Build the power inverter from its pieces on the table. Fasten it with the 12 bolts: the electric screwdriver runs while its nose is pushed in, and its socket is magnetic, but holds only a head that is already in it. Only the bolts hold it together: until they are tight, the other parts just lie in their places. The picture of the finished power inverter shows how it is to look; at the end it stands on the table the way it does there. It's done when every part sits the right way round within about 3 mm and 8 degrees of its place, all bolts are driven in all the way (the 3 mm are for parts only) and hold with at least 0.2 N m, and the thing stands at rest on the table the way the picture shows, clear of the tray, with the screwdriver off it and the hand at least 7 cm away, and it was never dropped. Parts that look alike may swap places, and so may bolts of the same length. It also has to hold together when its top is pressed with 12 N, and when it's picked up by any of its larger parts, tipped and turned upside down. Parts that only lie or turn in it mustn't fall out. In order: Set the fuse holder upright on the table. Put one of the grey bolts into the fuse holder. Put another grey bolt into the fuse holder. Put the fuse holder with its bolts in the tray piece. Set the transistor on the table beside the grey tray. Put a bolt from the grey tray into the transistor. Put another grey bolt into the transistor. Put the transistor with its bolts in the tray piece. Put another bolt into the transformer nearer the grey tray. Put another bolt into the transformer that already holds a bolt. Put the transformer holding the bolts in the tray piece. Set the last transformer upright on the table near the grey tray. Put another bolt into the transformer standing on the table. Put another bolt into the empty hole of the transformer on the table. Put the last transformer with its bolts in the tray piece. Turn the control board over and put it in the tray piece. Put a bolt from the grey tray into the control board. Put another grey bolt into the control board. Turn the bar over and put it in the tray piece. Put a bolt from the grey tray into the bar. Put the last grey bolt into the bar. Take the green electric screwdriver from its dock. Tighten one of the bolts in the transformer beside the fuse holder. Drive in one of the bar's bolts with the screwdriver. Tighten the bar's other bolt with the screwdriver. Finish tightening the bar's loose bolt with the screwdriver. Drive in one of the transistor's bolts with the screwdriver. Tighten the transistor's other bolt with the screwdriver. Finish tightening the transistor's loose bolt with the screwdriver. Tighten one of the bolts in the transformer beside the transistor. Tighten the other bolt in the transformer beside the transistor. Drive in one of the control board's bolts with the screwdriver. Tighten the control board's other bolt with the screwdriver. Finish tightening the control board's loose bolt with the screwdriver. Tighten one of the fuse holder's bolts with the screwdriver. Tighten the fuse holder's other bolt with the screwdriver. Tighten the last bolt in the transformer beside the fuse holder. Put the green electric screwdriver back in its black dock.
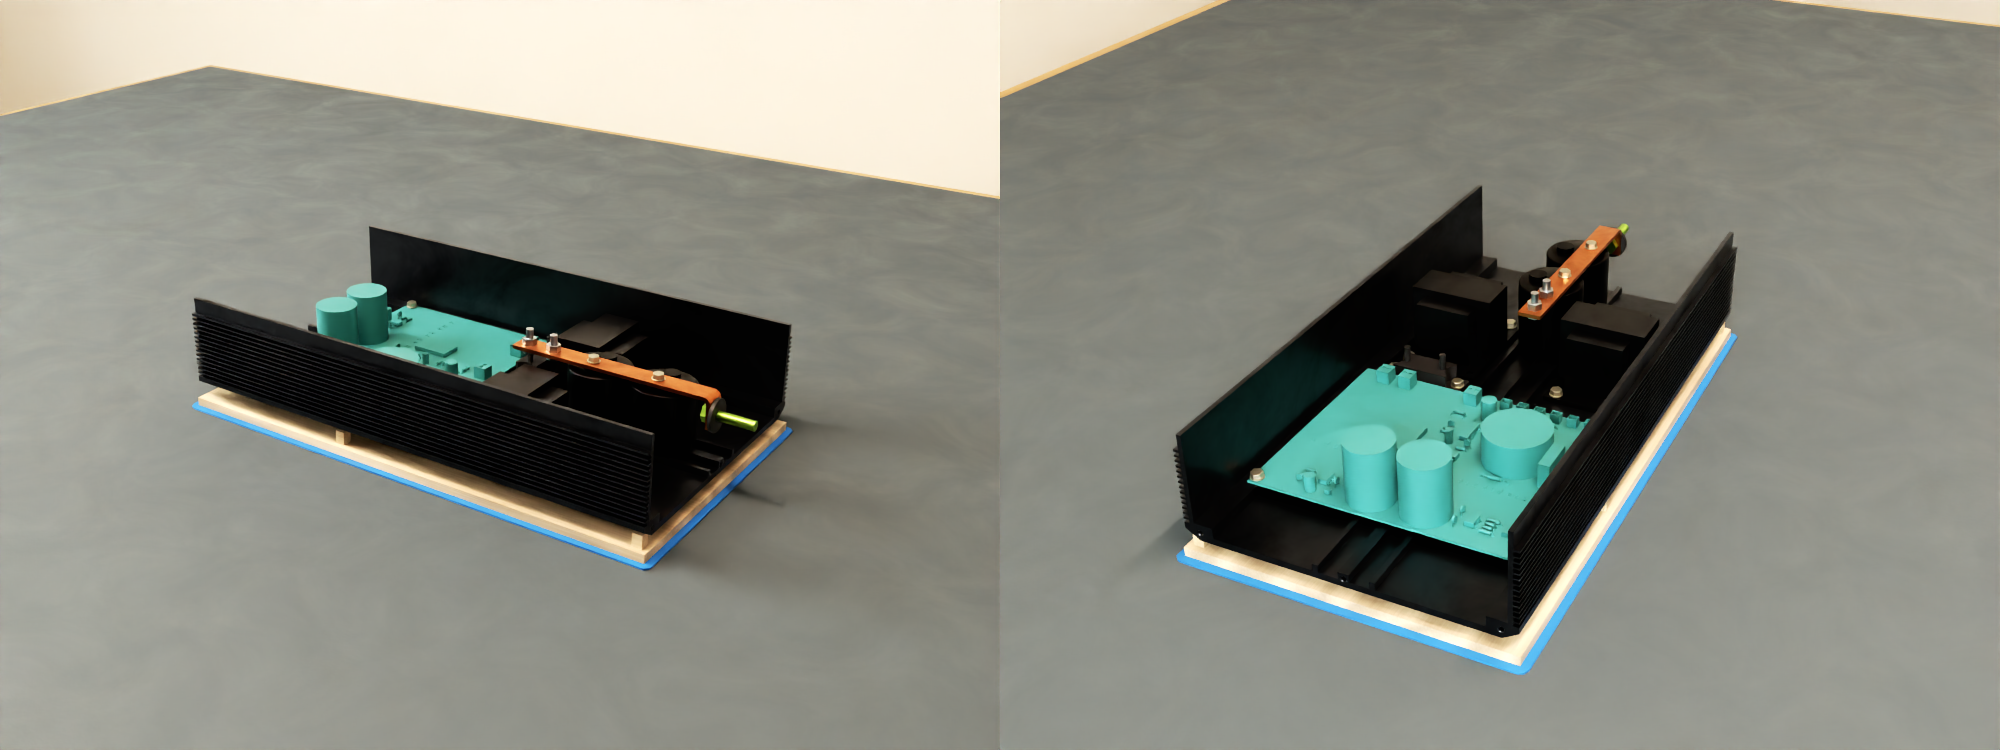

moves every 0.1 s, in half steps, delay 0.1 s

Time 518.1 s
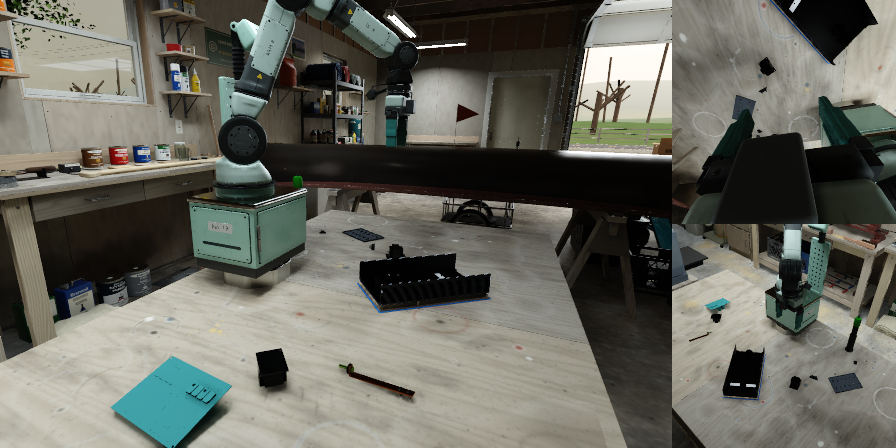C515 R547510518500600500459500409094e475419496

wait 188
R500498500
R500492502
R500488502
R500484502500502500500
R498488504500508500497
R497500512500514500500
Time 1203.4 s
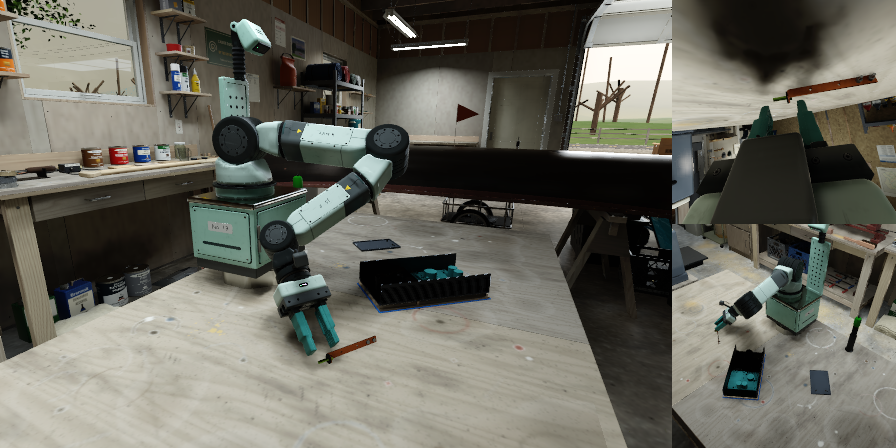C515 R500594393542565436584500555037e534511467

R507512489
R503506494
R500502496
hold
hold
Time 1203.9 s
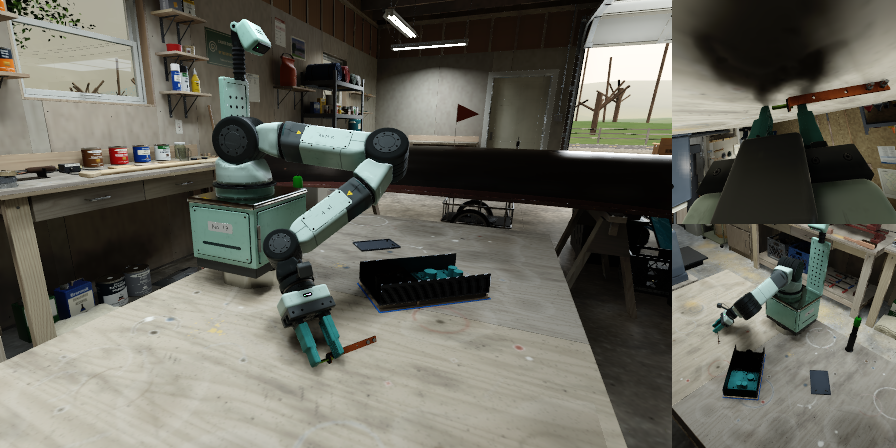C515 R502597391541565436584500555037e533513466

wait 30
R500500500500500500495
hold
hold
R500500500500500500495
hold
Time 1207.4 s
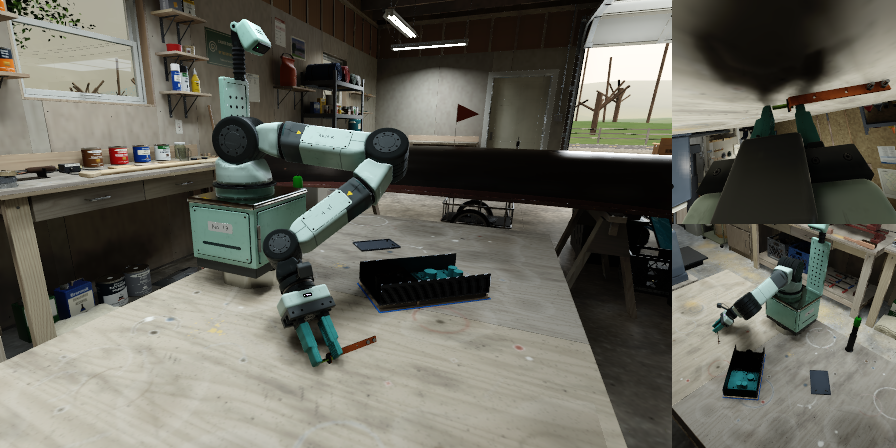C515 R502597391541565436584500555027e533513466

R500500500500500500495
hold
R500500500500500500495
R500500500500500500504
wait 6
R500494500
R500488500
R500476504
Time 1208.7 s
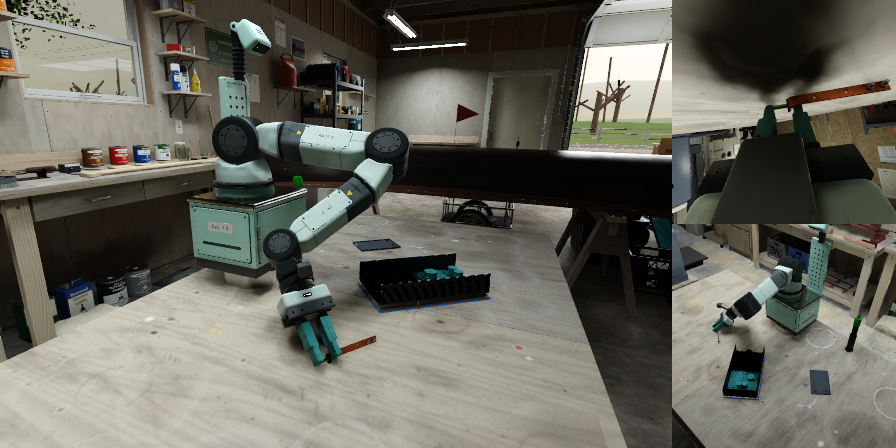C515 R502596391541565436584500555026e534512466

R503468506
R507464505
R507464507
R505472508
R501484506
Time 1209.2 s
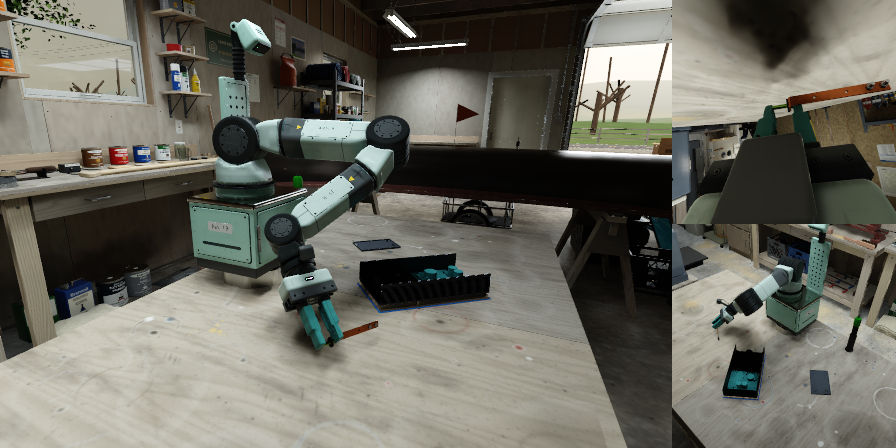C515 R503587392542565436584500555027e535504469

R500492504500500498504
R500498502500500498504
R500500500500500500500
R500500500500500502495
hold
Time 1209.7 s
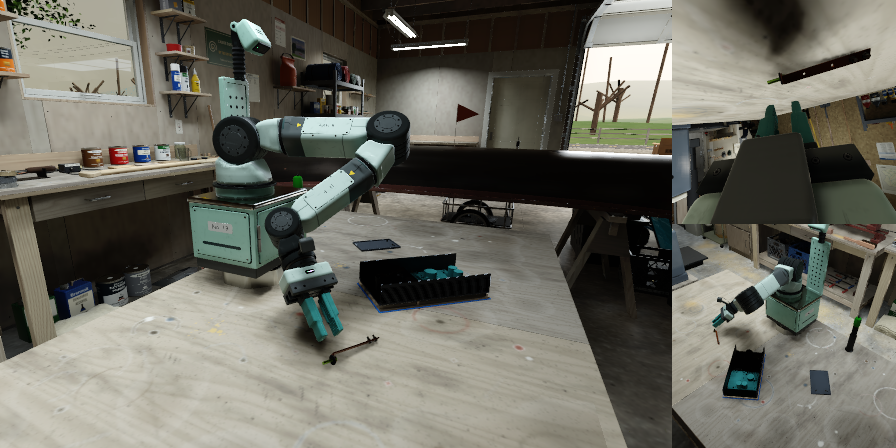C515 R503586393542565436584500555022e535503470

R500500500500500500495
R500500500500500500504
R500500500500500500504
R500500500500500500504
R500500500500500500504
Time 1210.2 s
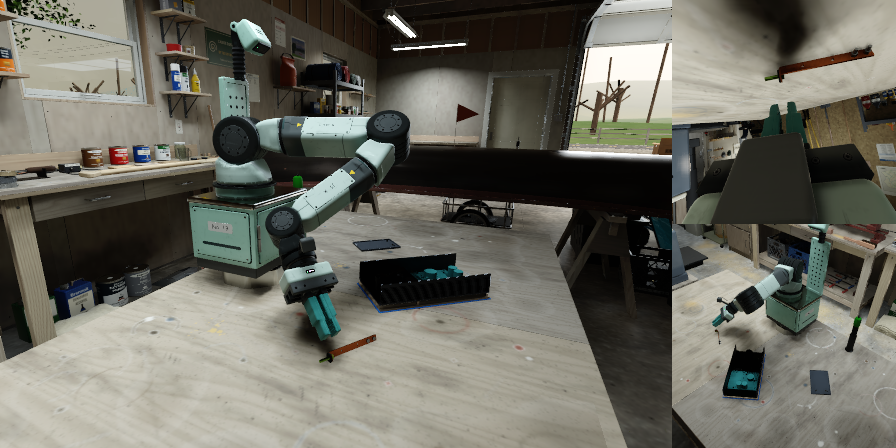C515 R503586393541565436584500555009e535503470

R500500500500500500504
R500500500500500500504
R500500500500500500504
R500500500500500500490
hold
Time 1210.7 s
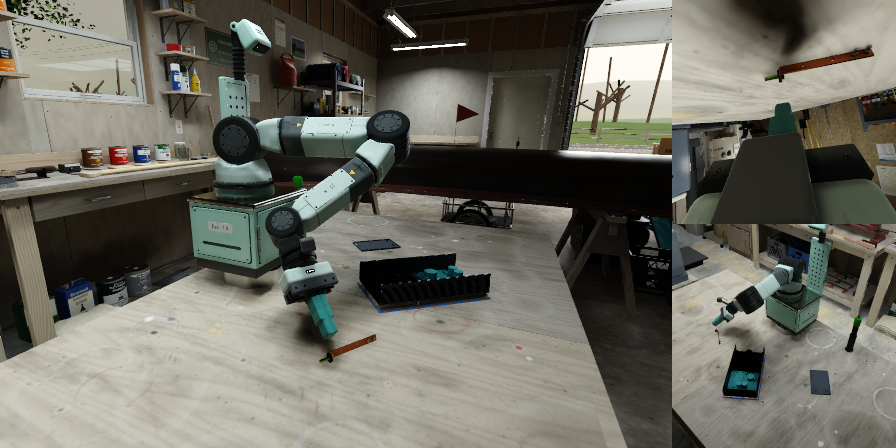C515 R503586393541565436584500555000e535503470

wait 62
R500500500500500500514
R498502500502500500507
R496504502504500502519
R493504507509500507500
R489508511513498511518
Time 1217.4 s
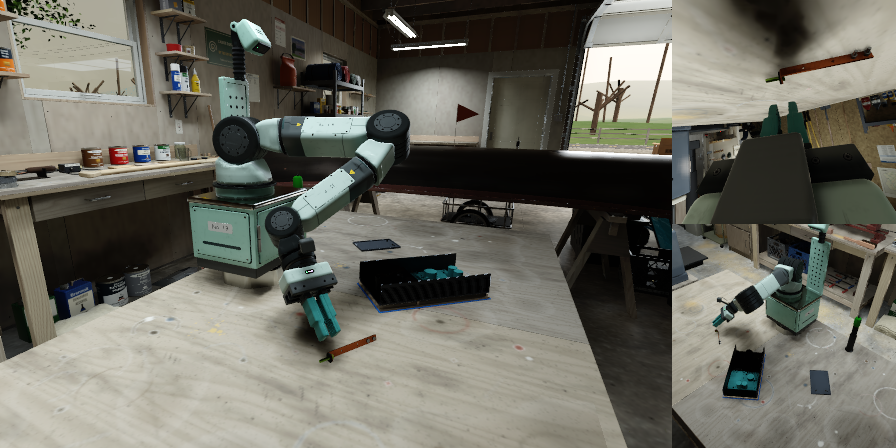C515 R502587394540568439584500555014e535502469

R487510513515498510500
R485512512517498512523
R487508509515498510500
R493504507509500507500
R496504504504500504500
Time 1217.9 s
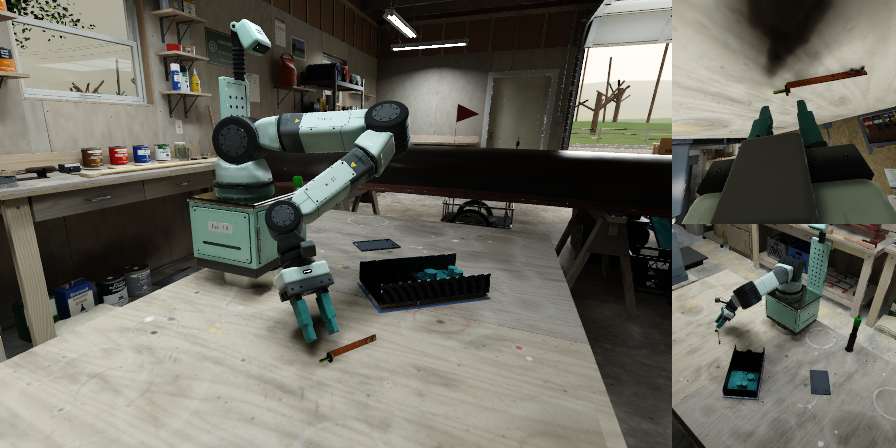C515 R499589397534579449583500556037e534498467

hold
hold
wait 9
R502504498
R503508494
R507514489
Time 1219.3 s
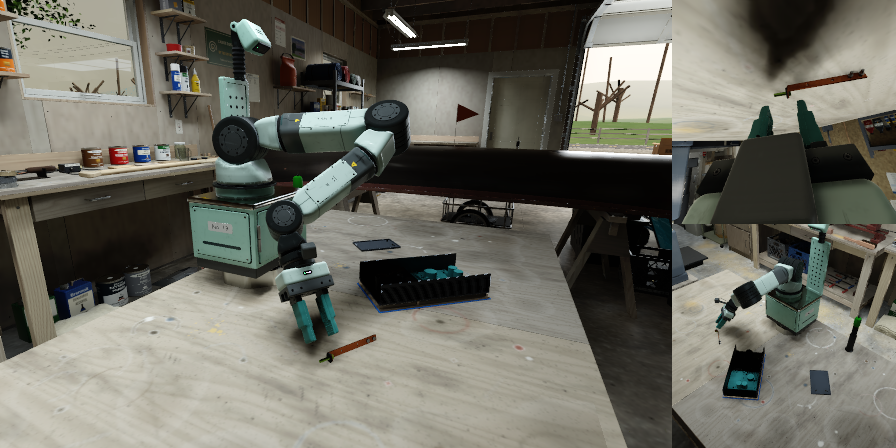C515 R499590396534579449583500556037e534498466

R509520487
R511524487
R510526485
R509522487
R505514491
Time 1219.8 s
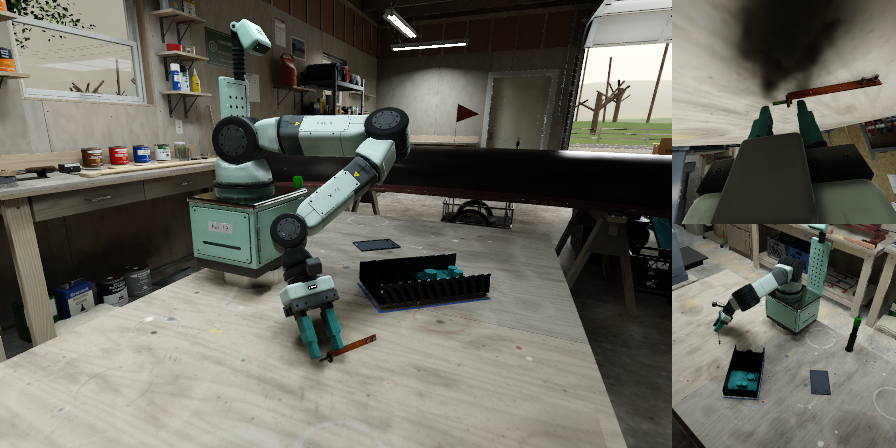C515 R502596392534579449583500556037e533503464

R504508496
R502506498
hold
hold
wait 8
R500500500502500500463
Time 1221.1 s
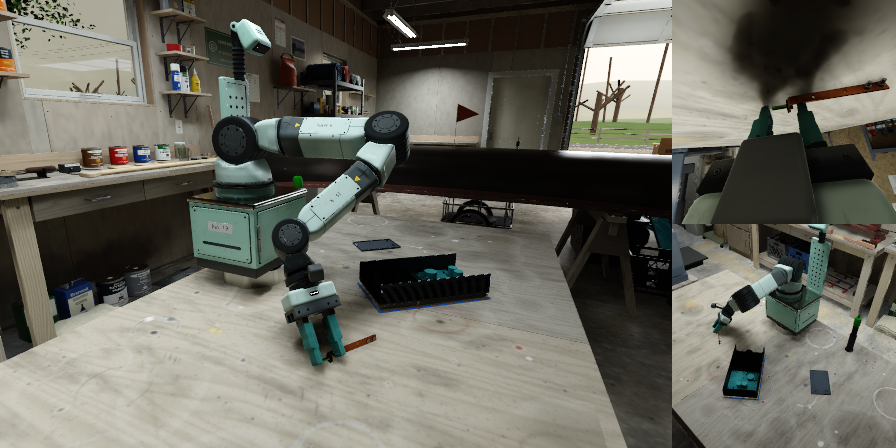C515 R502598392534579449583500556037e533504464

hold
hold
hold
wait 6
R500496500
R500490500
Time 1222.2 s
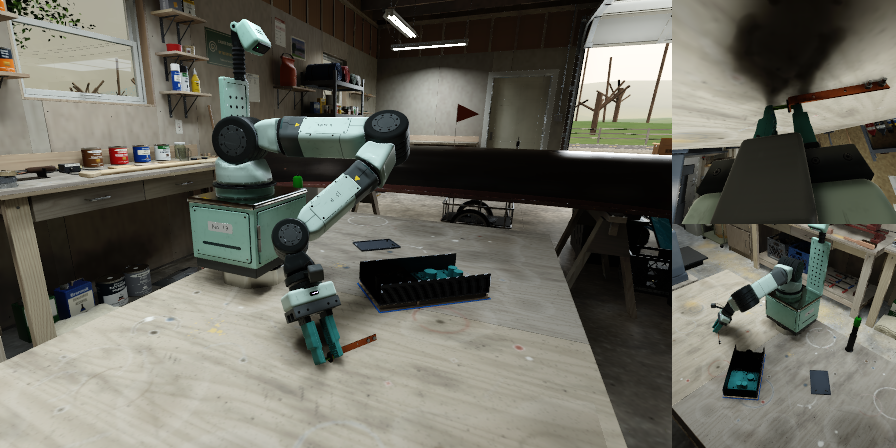C515 R502598392534580450583500556026e533503464

R500478502
R503468506
R505464508
R507464509
R505472510
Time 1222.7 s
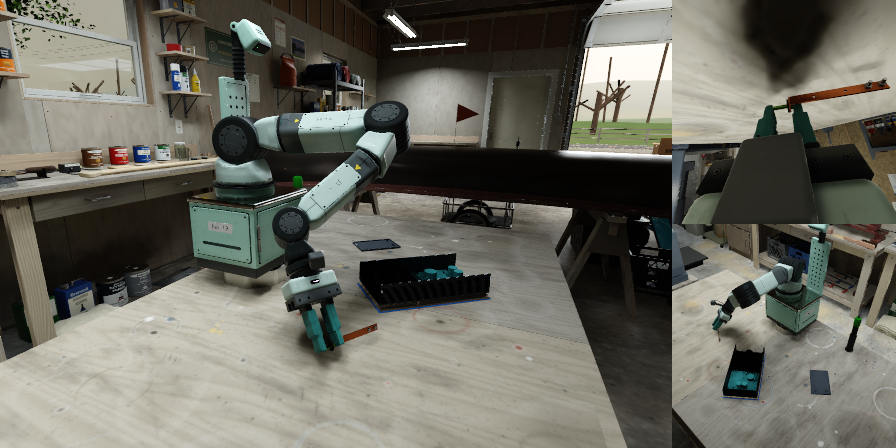C515 R503591393534580450583500556026e533497465

R503480508
R502490504
R502496502
hold
hold
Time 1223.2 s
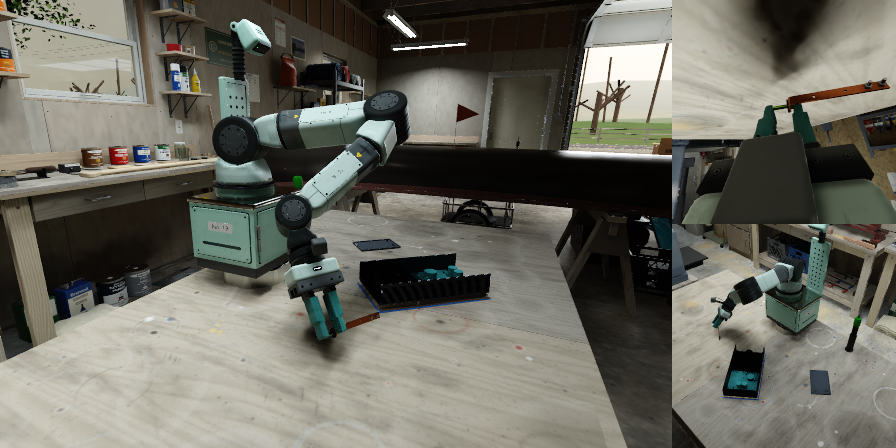C515 R504587394534580450583500556026e533492468

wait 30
R498498498
R494494497498502502500
R487486493499506506500
R477476492502514514500
R467470494504520520500
R458470501507526525500
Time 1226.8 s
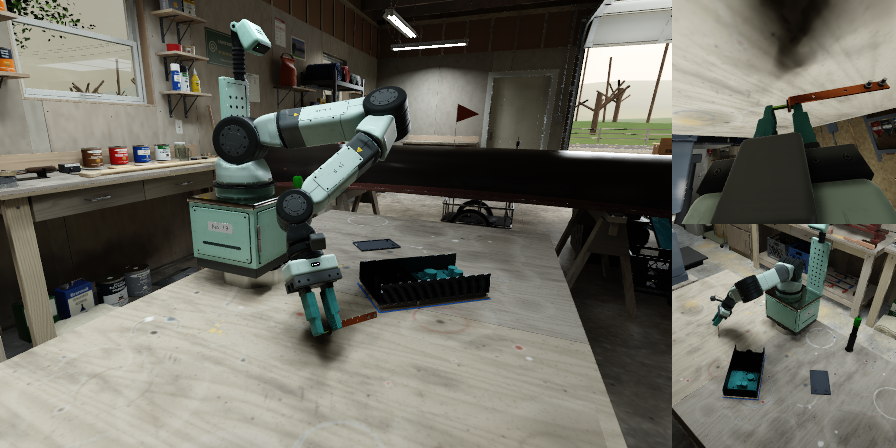C515 R500583393524582448587506550026e533486470

R451470509509530531500
R452476525518532532500
R462484536522530532500
R478490537521524524500
R490498533518516514500e426406434
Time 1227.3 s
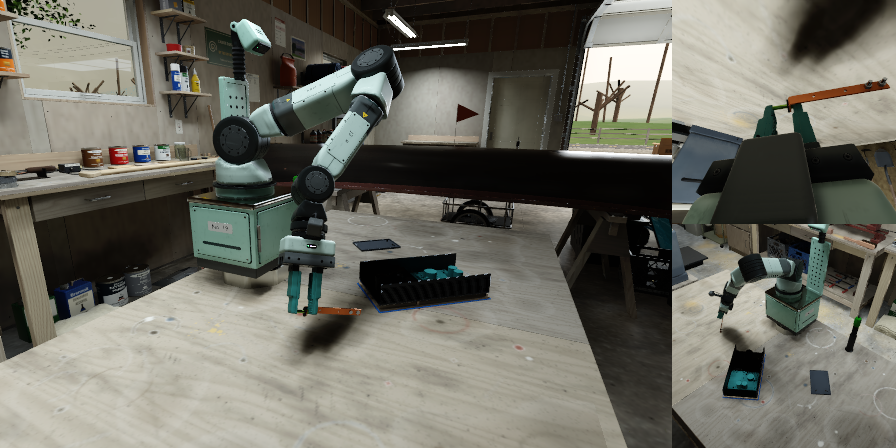C515 R489577399488590459593525528026e522461468

R495502531515512510500
R499502526513508509500e383420388
R503494524511508507500e373438385
R505492544521514510500
R512494571534518512500
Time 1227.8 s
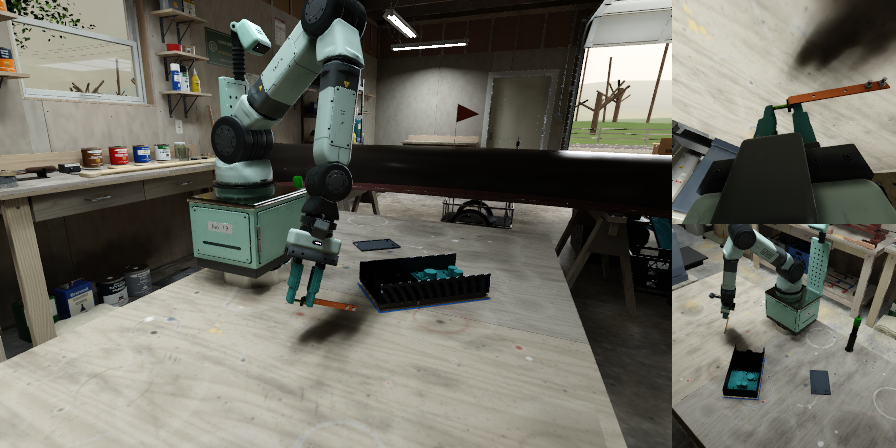C515 R488576407476593472593531522026e493443442

R524496594546520513500
R537498599549518509500
R549500599553514504500
R557502602554512500500
R563500598552510498500
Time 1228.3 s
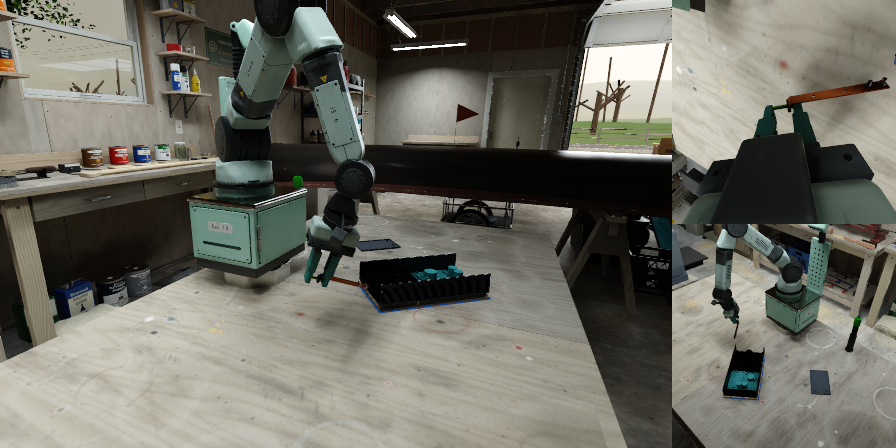C515 R497575431466593517593530521026e482448426

R568500591552508494500
R571500583553506490500
R571498577551506488500
R561508566545504487500
R550520555539502488500
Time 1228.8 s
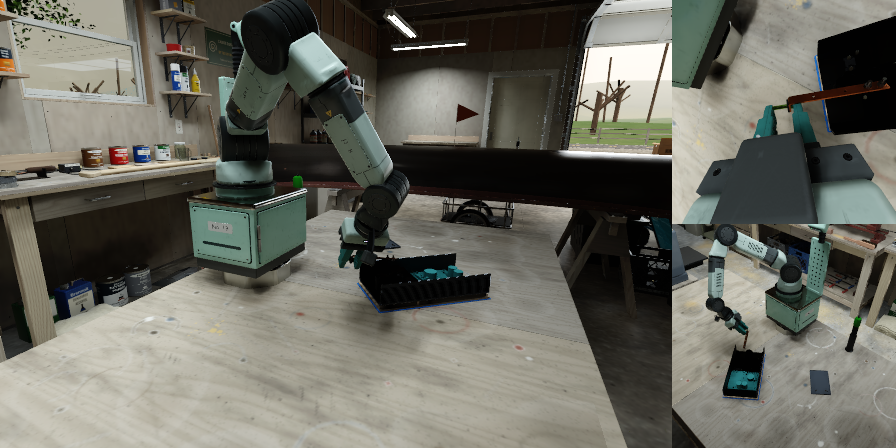C515 R516574454475576559596512526026e481467413

R534532539529502491500
R523540526519502494500
R512542515510500495500
R505540506504500498500
R502530500
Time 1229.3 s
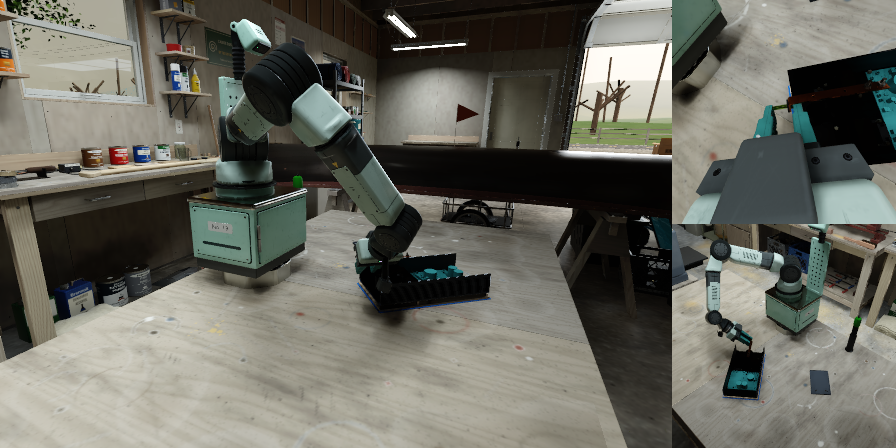C515 R523583461480564574596500526026e483484407

R500520500
R500510500
R498504500
hold
R500500500
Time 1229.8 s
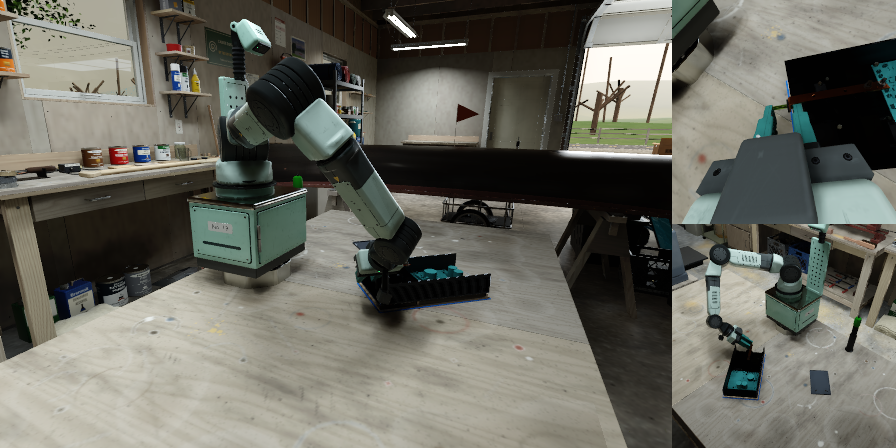C515 R523587461480564574597500526026e484486407

hold
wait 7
R502502498
R502506496
R500508496
R500508498
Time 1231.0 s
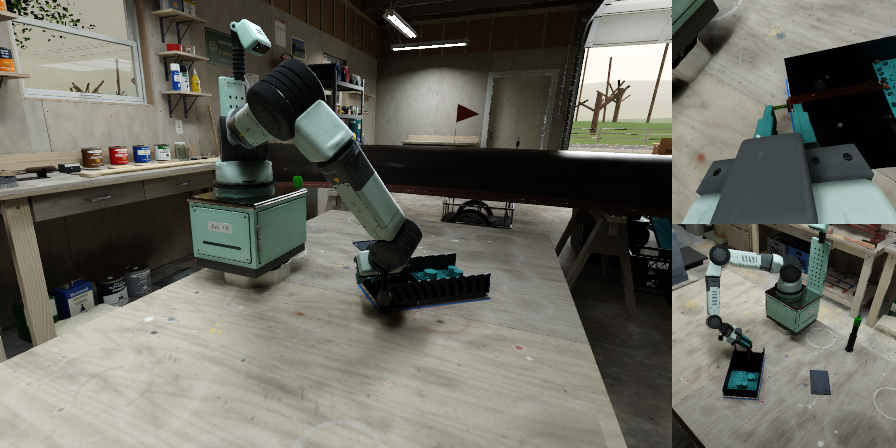C515 R523588461480564574597500526026e484487407

hold
R502504500
R502506498
R502508498
R500510500
